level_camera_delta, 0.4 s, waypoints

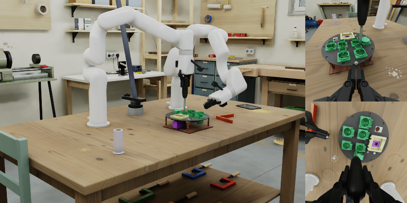R 178 260 1979, -1 100 -1, -59 -1 -80, 31. L 316 395 2035, -81 37 -46, -49 0 87, 2. Camera 498, 0 18 98, 100 0 0

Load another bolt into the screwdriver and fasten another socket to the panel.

R499506499500500500469 L500500501500500500498
